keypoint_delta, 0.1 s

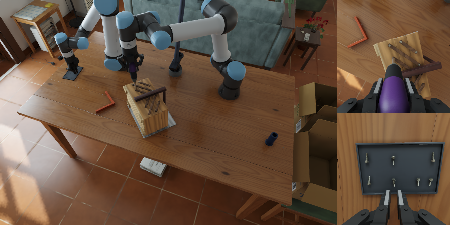R -679 1123 1230, 0 100 1, 25 -1 97, 11. L -189 803 900, 0 100 0, 98 0 18, 35. Camera 1169, 0 80 60, 100 0 0

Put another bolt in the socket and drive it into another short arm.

R496502501 L500502500490501498510501502
